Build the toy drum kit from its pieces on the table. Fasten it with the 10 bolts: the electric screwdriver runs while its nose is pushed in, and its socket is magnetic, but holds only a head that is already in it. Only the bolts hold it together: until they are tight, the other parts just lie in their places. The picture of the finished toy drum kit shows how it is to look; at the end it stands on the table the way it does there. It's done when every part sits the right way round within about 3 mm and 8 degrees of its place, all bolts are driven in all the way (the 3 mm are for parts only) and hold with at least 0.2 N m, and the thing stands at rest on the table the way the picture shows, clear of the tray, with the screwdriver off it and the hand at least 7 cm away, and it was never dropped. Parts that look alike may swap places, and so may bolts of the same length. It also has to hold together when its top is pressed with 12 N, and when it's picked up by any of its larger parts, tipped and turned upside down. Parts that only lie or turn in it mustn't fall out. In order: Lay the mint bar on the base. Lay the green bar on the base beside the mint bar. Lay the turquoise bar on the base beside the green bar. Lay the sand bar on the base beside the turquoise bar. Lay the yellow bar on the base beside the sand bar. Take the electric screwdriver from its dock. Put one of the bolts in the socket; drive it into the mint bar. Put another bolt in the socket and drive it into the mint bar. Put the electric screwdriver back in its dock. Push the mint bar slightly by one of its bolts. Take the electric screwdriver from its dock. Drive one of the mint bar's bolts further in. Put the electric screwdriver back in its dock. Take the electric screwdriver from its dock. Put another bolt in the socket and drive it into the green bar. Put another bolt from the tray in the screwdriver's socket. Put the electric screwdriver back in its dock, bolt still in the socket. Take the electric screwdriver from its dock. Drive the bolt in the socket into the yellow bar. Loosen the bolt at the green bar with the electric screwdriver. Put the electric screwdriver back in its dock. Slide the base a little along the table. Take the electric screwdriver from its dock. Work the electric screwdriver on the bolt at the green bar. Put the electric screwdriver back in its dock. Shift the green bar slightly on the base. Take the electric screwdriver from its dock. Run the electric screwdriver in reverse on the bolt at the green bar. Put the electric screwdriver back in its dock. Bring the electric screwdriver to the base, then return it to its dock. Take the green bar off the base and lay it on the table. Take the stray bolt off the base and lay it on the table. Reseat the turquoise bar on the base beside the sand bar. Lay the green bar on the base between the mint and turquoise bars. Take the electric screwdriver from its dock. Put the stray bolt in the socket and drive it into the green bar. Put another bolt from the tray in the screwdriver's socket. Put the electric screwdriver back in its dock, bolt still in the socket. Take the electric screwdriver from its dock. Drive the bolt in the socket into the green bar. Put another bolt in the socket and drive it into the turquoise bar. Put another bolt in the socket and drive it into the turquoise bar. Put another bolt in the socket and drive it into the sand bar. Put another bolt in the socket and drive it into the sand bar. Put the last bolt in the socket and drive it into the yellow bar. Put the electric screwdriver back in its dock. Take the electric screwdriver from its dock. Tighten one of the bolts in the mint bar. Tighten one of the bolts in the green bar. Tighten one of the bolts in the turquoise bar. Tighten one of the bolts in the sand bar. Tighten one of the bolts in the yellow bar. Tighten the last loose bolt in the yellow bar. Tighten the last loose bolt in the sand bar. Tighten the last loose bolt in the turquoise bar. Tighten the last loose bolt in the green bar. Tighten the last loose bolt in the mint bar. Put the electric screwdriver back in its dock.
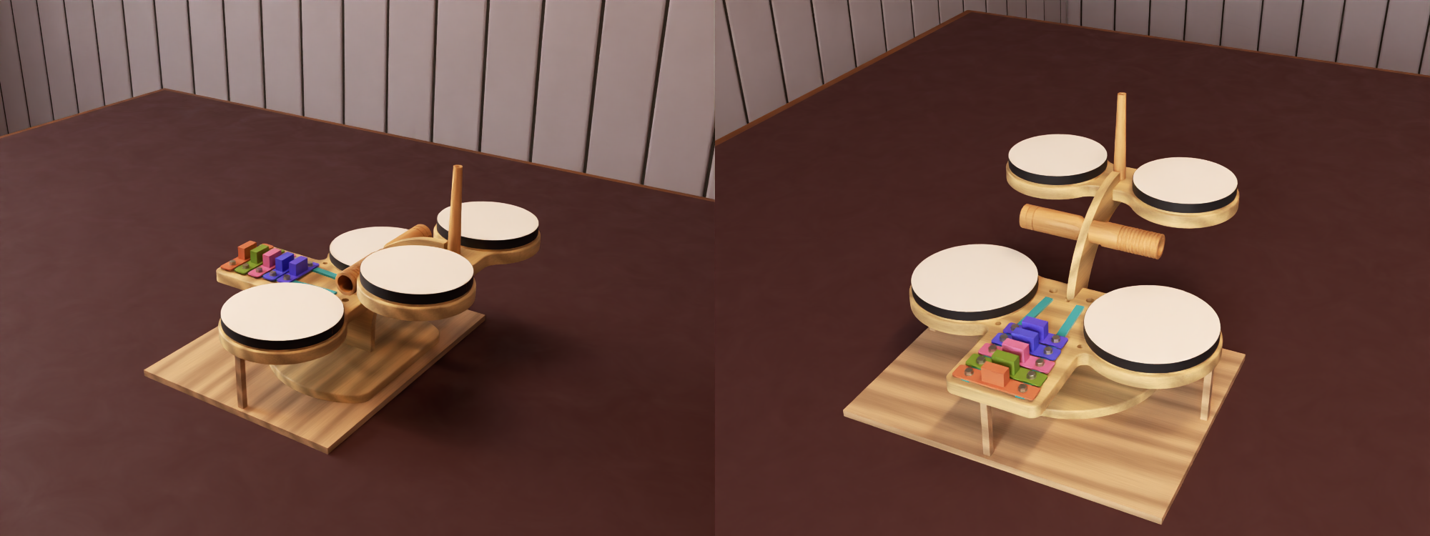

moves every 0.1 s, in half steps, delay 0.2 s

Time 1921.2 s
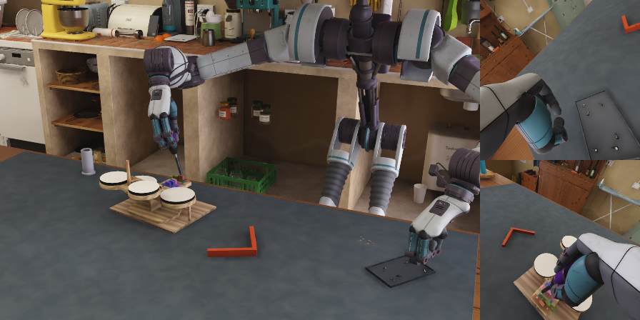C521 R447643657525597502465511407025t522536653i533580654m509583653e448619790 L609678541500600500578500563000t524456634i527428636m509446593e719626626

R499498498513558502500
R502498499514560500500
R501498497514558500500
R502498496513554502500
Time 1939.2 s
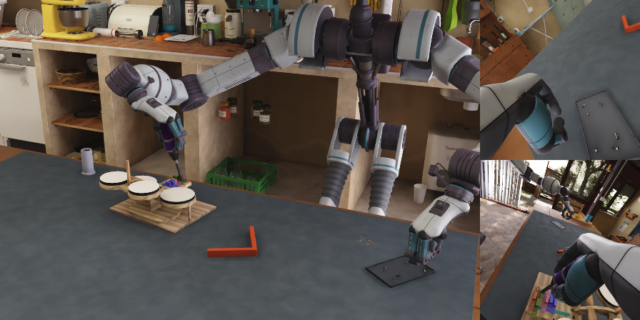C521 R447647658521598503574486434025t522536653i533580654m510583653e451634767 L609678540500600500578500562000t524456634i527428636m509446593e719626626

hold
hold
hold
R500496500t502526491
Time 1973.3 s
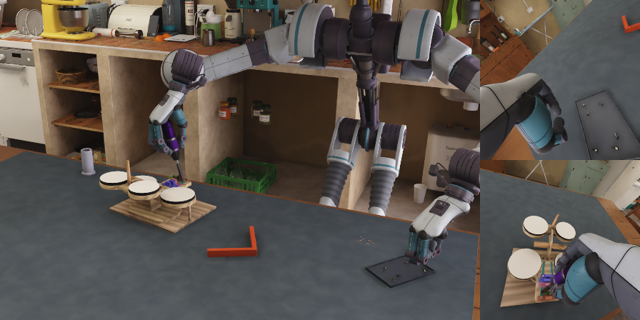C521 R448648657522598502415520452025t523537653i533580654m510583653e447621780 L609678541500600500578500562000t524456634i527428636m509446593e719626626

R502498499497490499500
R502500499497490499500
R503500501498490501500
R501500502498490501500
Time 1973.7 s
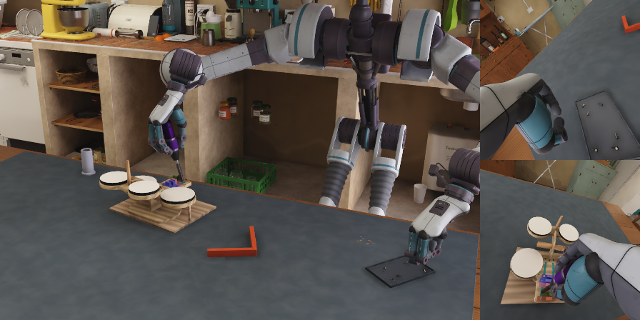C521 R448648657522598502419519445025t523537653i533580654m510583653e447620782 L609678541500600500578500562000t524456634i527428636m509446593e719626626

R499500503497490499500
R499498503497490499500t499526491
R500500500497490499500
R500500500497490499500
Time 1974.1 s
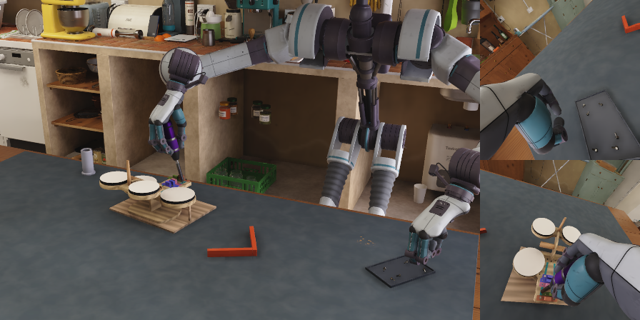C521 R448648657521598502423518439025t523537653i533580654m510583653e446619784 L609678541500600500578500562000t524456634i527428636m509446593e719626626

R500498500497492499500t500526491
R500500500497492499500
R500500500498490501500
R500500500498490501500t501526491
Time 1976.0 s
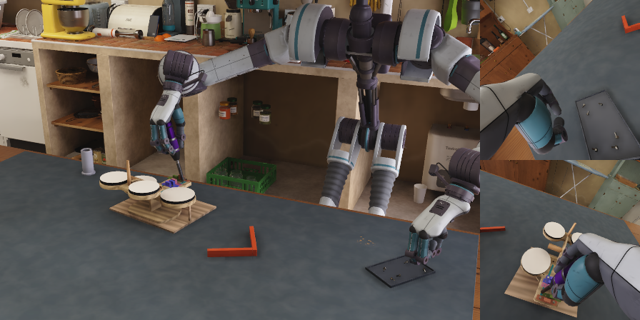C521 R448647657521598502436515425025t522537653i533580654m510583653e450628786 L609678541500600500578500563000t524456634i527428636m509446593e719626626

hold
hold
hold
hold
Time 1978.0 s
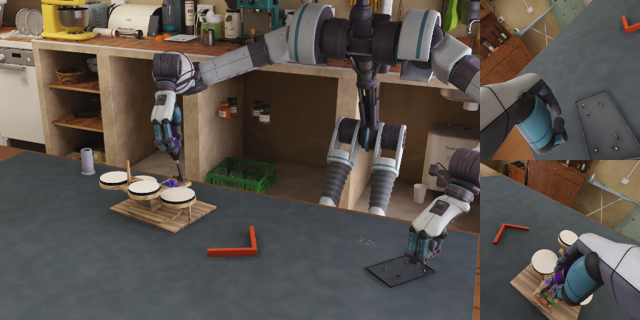C521 R448648658520598502469508405025t523537653i533580654m510583653e451627791 L609678541500600500578500562000t524456634i527428636m509446593e719626626

R503498501494480499500i499492498
R501500502496480498500
R499500503497480499500
R499500503496478500500
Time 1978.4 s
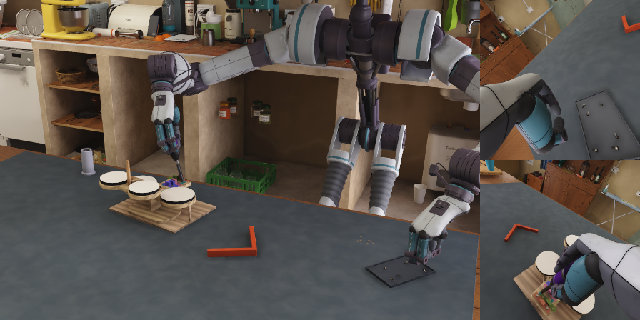C521 R448648658520598501484505401025t523537653i533580654m510583653e451627791 L609678541500600500578500562000t524456634i527428636m509446593e719626626

R498500501494478499500
R498500501494480499500
R500500500496482500500
hold
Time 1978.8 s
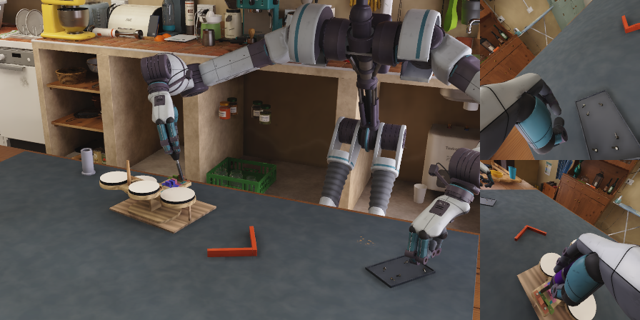C521 R448648658520598501499501400025t523537653i533580654m510583653e452629790 L609678541500600500578500562000t524456634i527428636m509446593e719626626

R502500499500496500500
hold
hold
hold
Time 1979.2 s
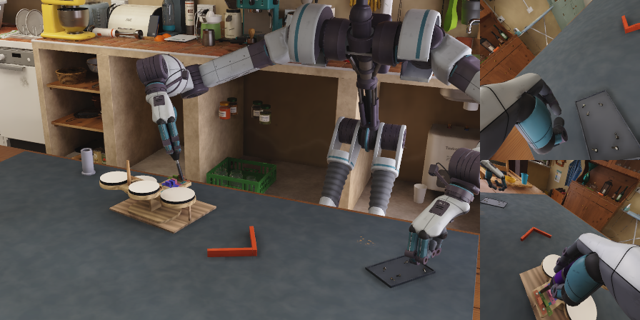C521 R448648658520598501506500400025t523537653i533580654m510583653e451629789 L609678541500600500578500563000t524456634i527428636m509446593e719626626

hold
Re496488505
R500500500
hold
hold
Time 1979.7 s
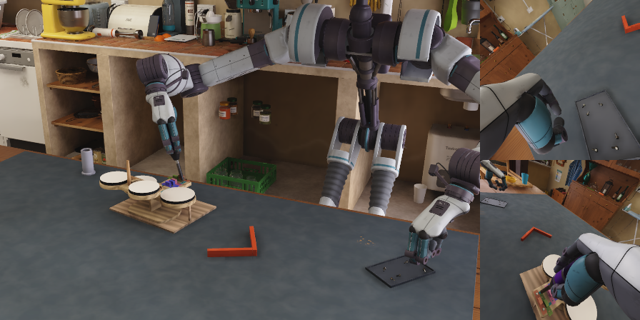C521 R448648658519598502506500400025t523537653i533580654m510583653e451627789 L609678541500600500578500562000t524456634i527428636m509446593e719626626

hold
hold
hold
hold
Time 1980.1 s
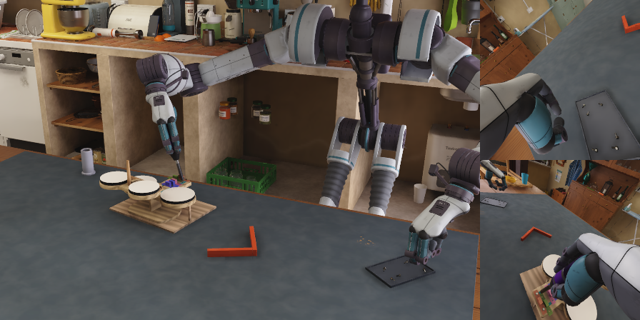C521 R448648658520598501506500400025t523537653i533580654m510583653e451627790 L609678541500600500578500562000t524456634i527428636m509446593e719626626

hold
hold
hold
hold
hold
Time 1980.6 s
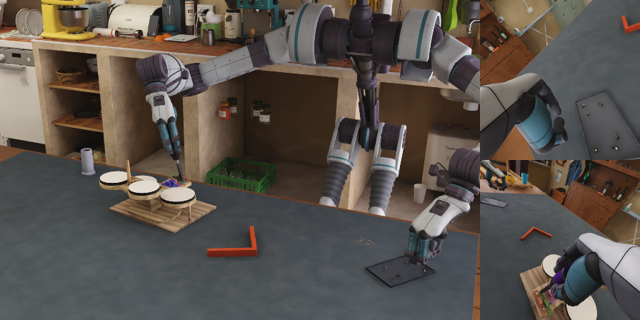C521 R448648658520598501506500400025t523537653i533580654m510583653e451627790 L609678541500600500578500562000t524456634i527428636m509446593e719626626

hold
hold
hold
hold
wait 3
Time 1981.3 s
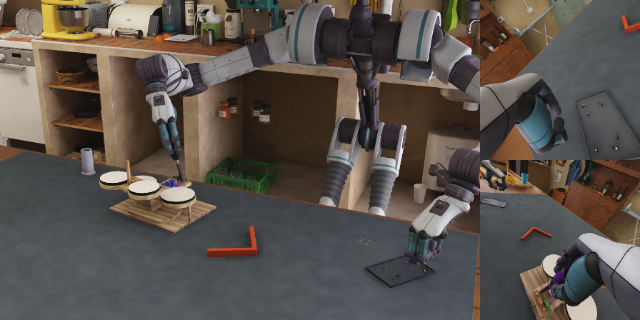C521 R448648658520598501506500400025t523537653i533580654m510583653e451627790 L609678541500600500578500562000t524456634i527428636m509446593e719626626

hold
hold
hold
hold
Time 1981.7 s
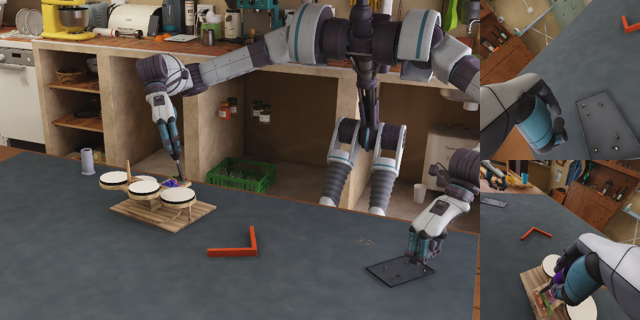C521 R448648658520598501506500400025t523537653i533580654m510583653e451627790 L609678541500600500578500562000t524456634i527428636m509446593e719626626

hold
hold
hold
hold
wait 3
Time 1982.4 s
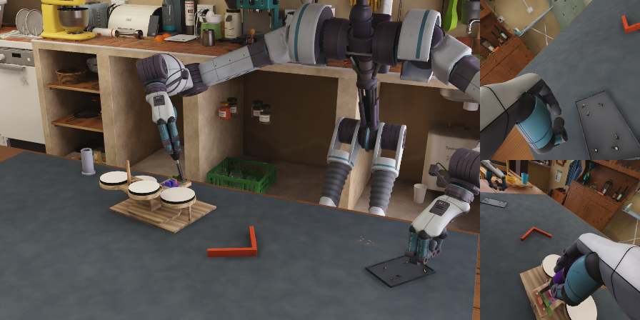C521 R448648658520598501506500400025t523537653i533580654m510583653e451627790 L609678541500600500578500562000t524456634i527428636m509446593e719626626

hold
hold
hold
hold
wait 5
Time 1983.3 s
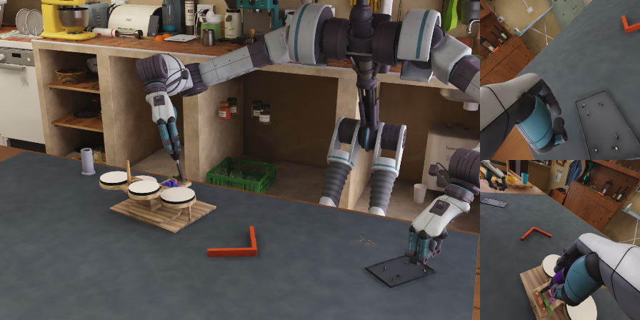C521 R448648658520598501506500400025t523537653i533580654m510583653e451627790 L609678541500600500578500562000t524456634i527428636m509446593e719626626

hold
hold
hold
hold
hold
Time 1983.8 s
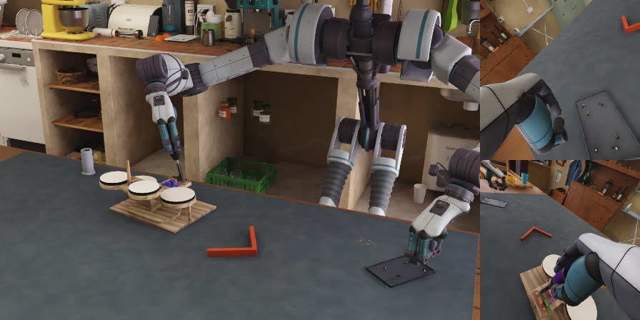C521 R448648658520598501506500400025t523537653i533580654m510583653e451627790 L609678541500600500578500562000t524456634i527428636m509446593e719626626

hold
hold
hold
hold
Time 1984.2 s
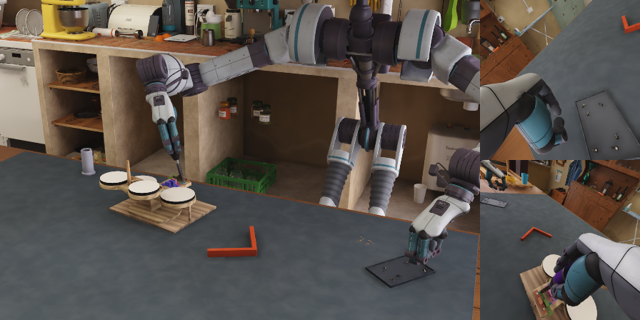C521 R448648658520598501506500400025t523537653i533580654m510583653e451627790 L609678541500600500578500562000t524456634i527428636m509446593e719626626

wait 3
R499496498
R499494498
R496494498
R496494498
hold
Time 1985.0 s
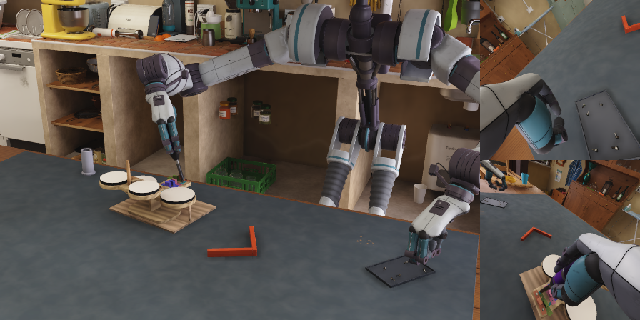C521 R448647658520598501506500400025t523537653i533580654m510583653e451627789 L609678540500600500578500563000t524456634i527428636m509446593e719626626

hold
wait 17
R501500502
R501502502
hold
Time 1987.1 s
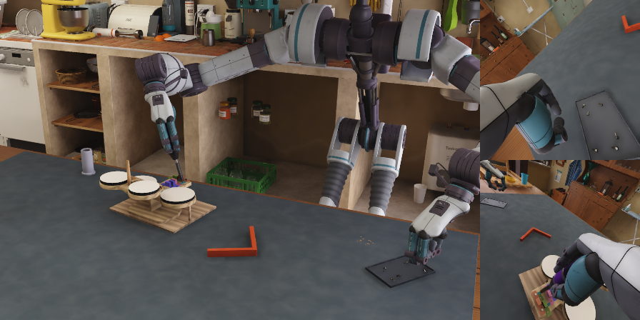C521 R447647658520598501506500400025t523537653i533580654m510583653e451627789 L609678540500600500578500563000t524456634i527428636m509446593e719626626

R500500500
R500500500
R502502499502508499500
R502502499504518500500t502526491i498491497
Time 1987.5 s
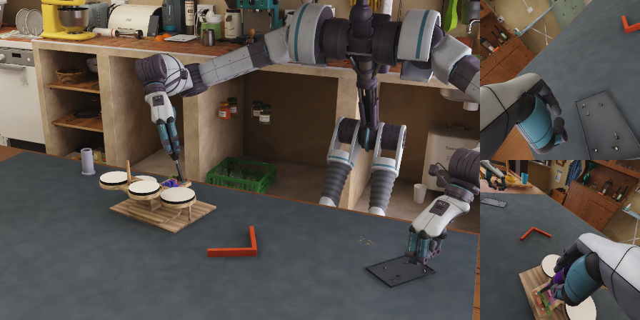C521 R447648658520598501506500400025t523537653i533580654m510583653e451628789 L609678541500600500578500562000t524456634i527428636m509446593e719626626

R503502501506524501500
R503500501506524501500
R500498500504524500500t501526491
R500498500504524500500
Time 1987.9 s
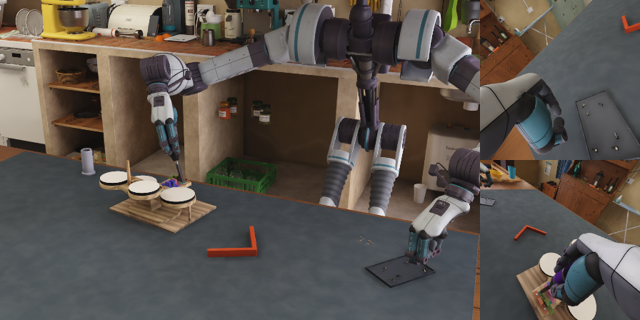C521 R447648658520598502491504400025t523536653i533580654m510583653e451626791 L609678541500600500578500562000t524456634i527428636m509446593e719626626

R500498500506526501500
R501500502506526501500
R500500500506524501500
R500500500504524500500
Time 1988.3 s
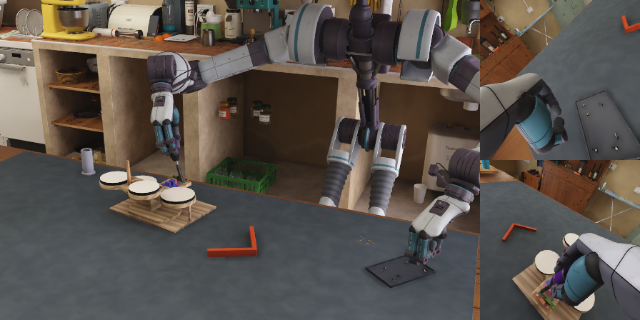C521 R447648658520598502473508404025t523537653i533580654m510583653e450625791 L609678541500600500578500563000t524456634i527428636m509446593e719626626

R501502497504524500500
R501500497506526501500
R501500497506526501500
R502500499506524501500
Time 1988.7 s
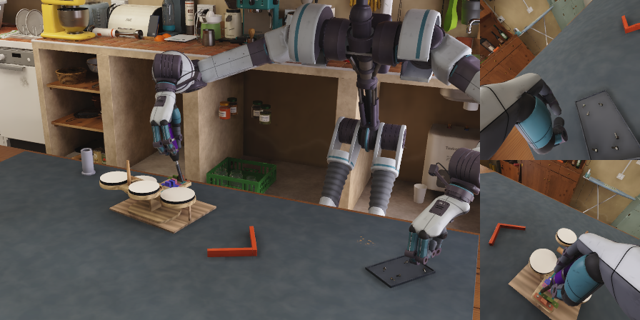C521 R447648657521598502456511411025t523537653i533580654m510583653e450624790 L609678541500600500578500563000t524456634i527428636m509446593e719626626

R503500501506524501500
R503500501506524501500
R500500500507524500500
R500500500506526499500i499492498
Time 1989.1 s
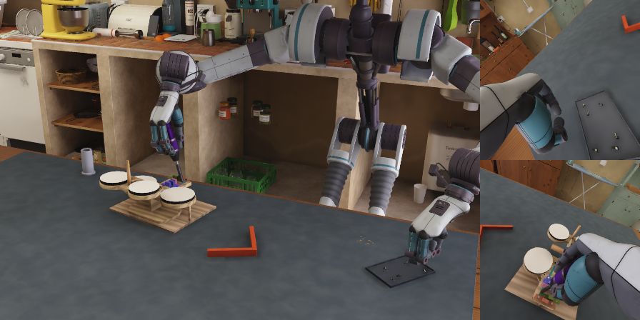C521 R448648657521598502441514421025t523537653i533580654m510583653e450625788 L609678541500600500578500563000t524456634i527428636m509446593e719626626

R500500500504526500500t500526491
R500500500506524501500
R500500500506524501500
R501500497507524500500
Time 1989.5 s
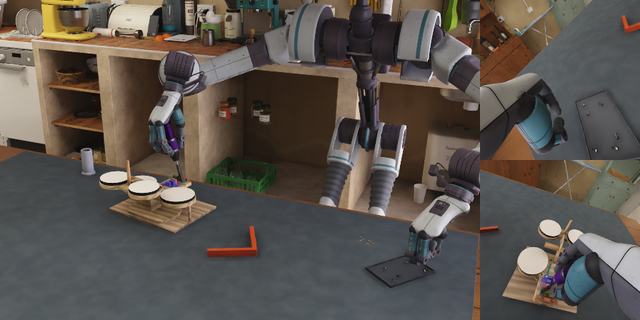C521 R447648658522598502428517433025t523537653i533580654m510583653e449627784 L609678541500600500578500562000t524456634i527428636m509446593e719626626

R501500497507524500500t501526491
R499500498506524501500
R500500500503516501500
R501500502503506501500
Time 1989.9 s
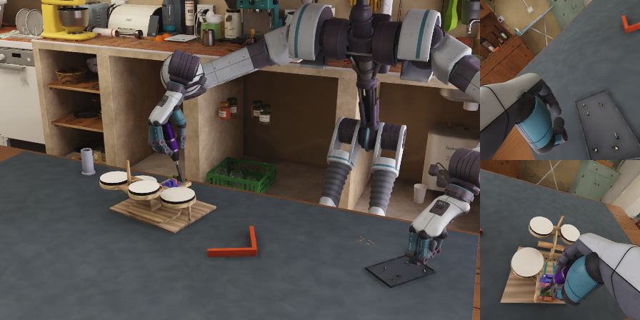C521 R447648657522598502416520449025t523537653i533580654m510583653e449629779 L609678540500600500578500563000t524456634i527428636m509446593e719626626

hold
R500500500
hold
hold
Re504510495
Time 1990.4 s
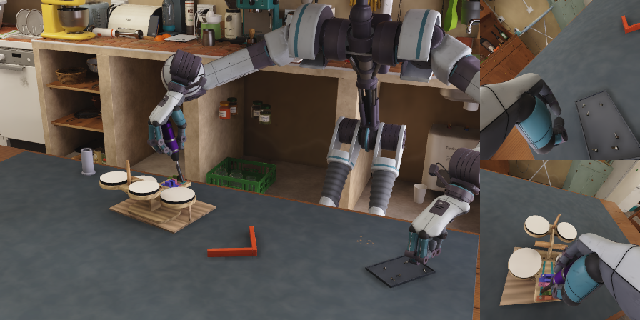C521 R447648657522598502415520450025t523537653i533580654m510583653e449629778 L609678541500600500578500562000t524456634i527428636m509446593e719626626

hold
hold
hold
hold
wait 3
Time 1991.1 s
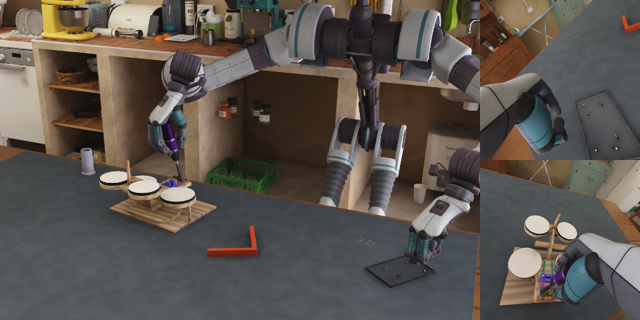C521 R447648657522598502415520450025t523537653i533580654m510583653e450630777 L609678541500600500578500563000t524456634i527428636m509446593e719626626

hold
hold
hold
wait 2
R500498500497490499500
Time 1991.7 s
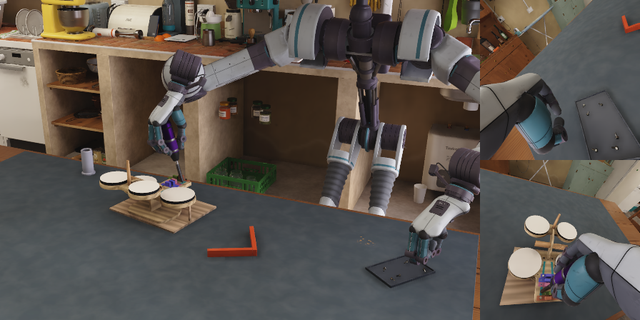C521 R447648657522598502415520450025t523537653i533580654m510583653e450630777 L609678541500600500578500563000t524456634i527428636m509446593e719626626

R498498501496478500500
R498498501493472500500
R498496501493470500500
R498496501493470500500
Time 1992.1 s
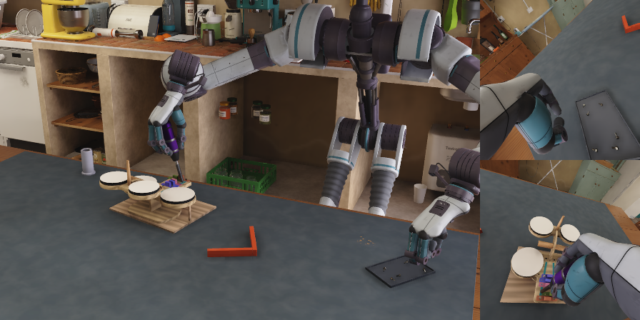C521 R447648657522598502424518437025t523537653i533580654m510583653e450629781 L609678541500600500578500562000t524456634i527428636m509446593e719626626

R500494500493470500500
R500494500493472500500
R498494501493472500500
R499492503493470500500
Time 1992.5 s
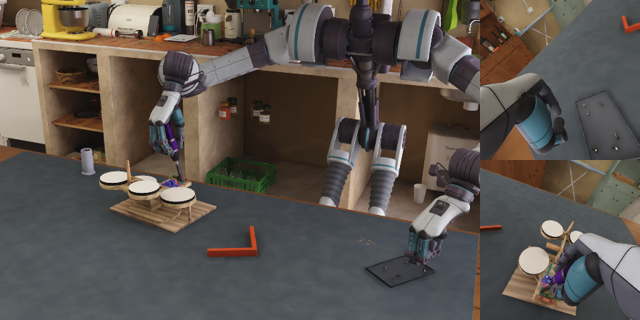C521 R447648657521598503439515422025t523537653i533580654m510583653e450627786 L609678540500600500578500562000t524456634i527428636m509446593e719626626

R499492503493470500500
R498492501493470500500
R498494501493470500500
R498492501493470500500t500526491
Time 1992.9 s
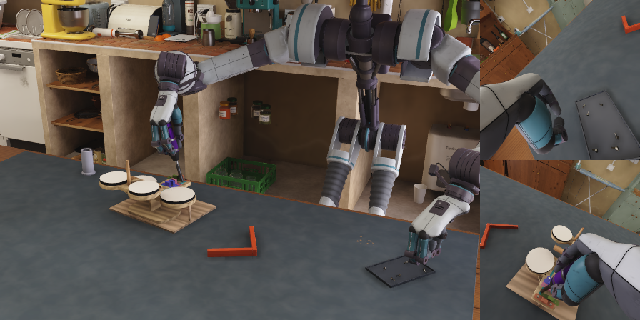C521 R447648657521598503456512411025t523537653i533580654m510583653e450626789 L609678540500600500578500562000t524456634i527428636m509446593e719626626

R500494500493472500500
R500494500493472500500
R500494500493470500500
R498494501493470500500
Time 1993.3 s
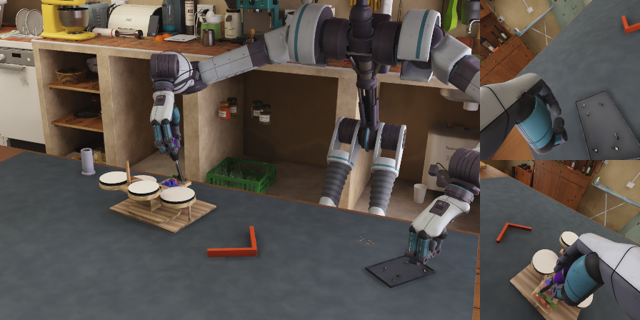C521 R447648657520598502475507403025t523537653i533580654m510583653e451626791 L609678540500600500578500562000t524456634i527428636m509446593e719626626

R498494501493470500500
R498494501494470499500
R499496503494470499500
R499496503493470500500
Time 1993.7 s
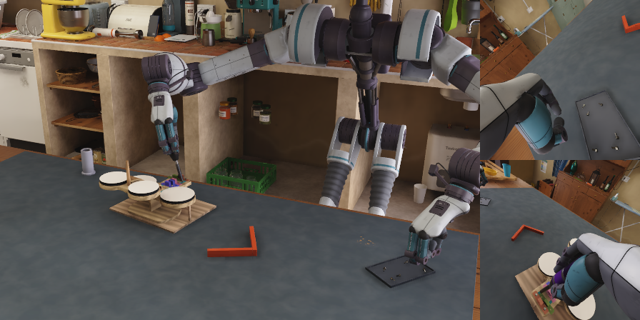C521 R447648658520598502497502400025t523537653i533580654m510583653e451627790 L609678541500600500578500562000t524456634i527428636m509446593e719626626

R498496501493472500500
R498494501494472499500
R500496500494470499500
R500496500493470500500
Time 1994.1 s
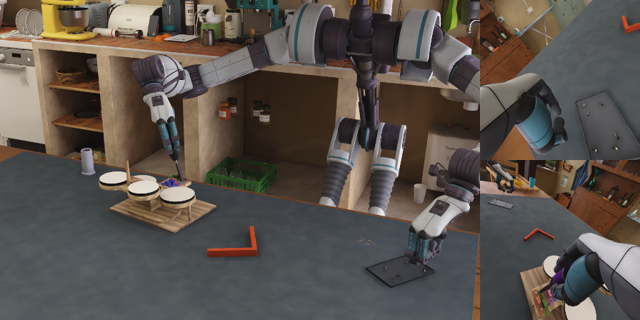C521 R447648658520598501518497402025t523537653i533580654m510583653e451630787 L609678541500600500578500563000t524456634i527428636m509446593e719626626

R500496500493470500500
R498494501496470500500t499526491
R498494501496470500500
R501496502496470500500
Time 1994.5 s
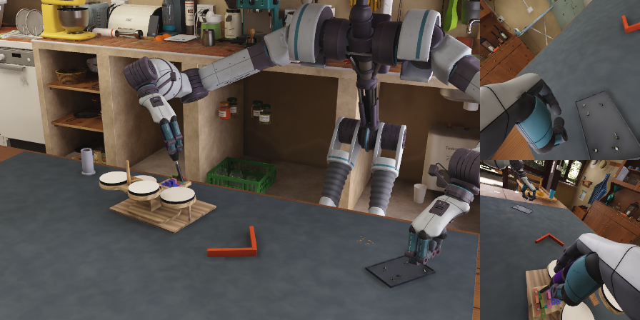C521 R447648658519598500539493408025t523537653i533580654m510583653e451632782 L609678541500600500578500562000t524456634i527428636m509446593e719626626

R501496502493470500500
R498494501493470500500
R498494501496472500500
R501494502496472500500
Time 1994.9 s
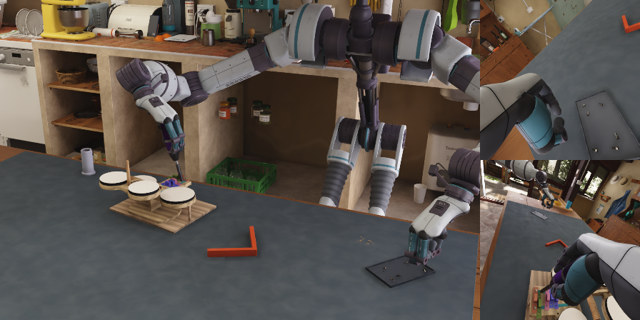C521 R447648658519598500558488420025t523537653i533580654m510583653e451634776 L609678540500600500578500562000t524456634i527428636m509446593e719626626

R501494502496472500500
R500494500496480500500
hold
hold
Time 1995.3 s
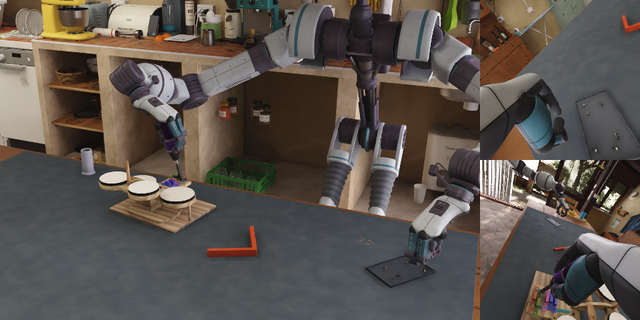C521 R447648658519598499572485432025t523537653i533580654m510583653e451635771 L609678540500600500578500563000t524456634i527428636m509446593e719626626

hold
hold
hold
R501500502
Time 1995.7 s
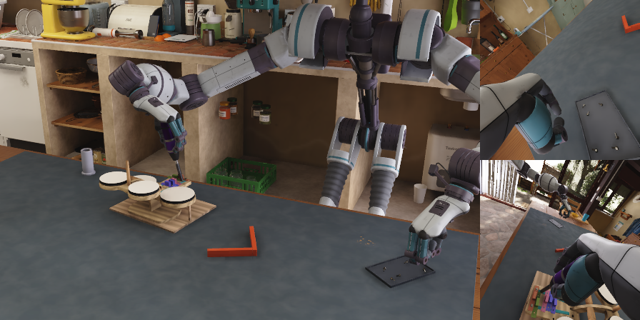C521 R447648658519598500572486432025t523537653i533580654m510583653e451635771 L609678541500600500578500562000t524456634i527428636m509446593e719626626

R503504501
R503504501
R503502501
R501504502
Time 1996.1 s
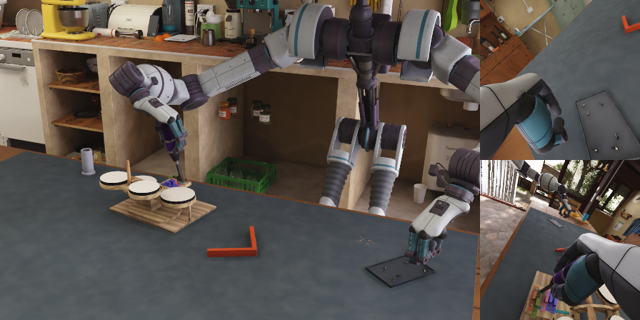C521 R447648658519598499572486432025t523537653i533580654m510583653e451635771 L609678541500600500578500562000t524456634i527428636m509446593e719626626

R500502500
hold
hold
R500500500
hold
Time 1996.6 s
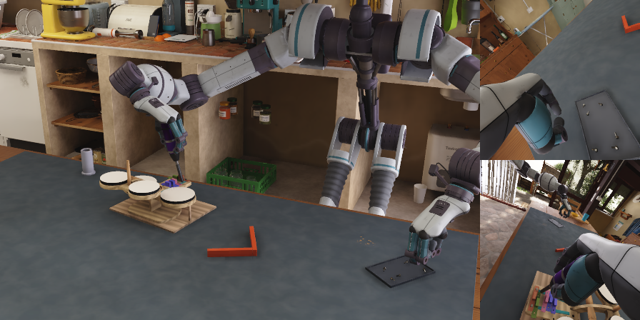C521 R447648658519598500572486432025t523537653i533580654m510583653e451635771 L609678541500600500578500563000t524456634i527428636m509446593e719626626

hold
hold
hold
hold
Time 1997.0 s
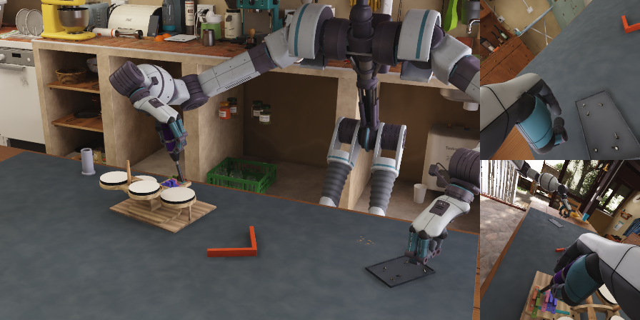C521 R447648658519598500572486432025t523537653i533580654m510583653e451635771 L609678541500600500578500562000t524456634i527428636m509446593e719626626

Re506512491
hold
hold
hold
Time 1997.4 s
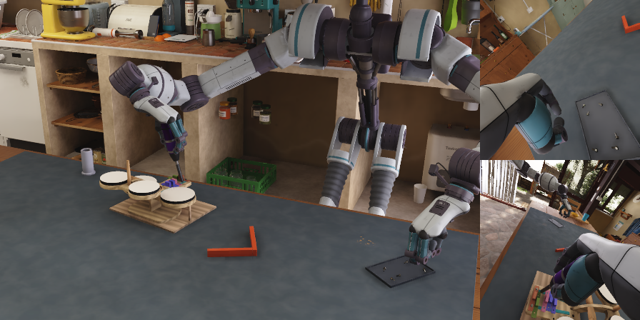C521 R447648658519598499572486432025t523537653i533580654m510583653e452637770 L609678541500600500578500563000t524456634i527428636m509446593e719626626

hold
hold
hold
hold
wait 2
